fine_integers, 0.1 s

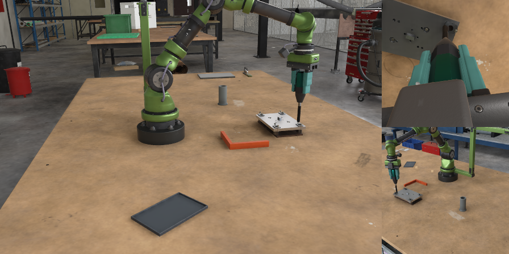R 487 -62 923, 1 1 -100, 50 -87 0, 34. Camera -70 -1216 1199, 14 94 -32, 99 -15 -2
48728,-6228,92324,-30313,-8135,-127,3436

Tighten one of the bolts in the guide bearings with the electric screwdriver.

48729,-6227,92024,-30316,-8131,-119,0
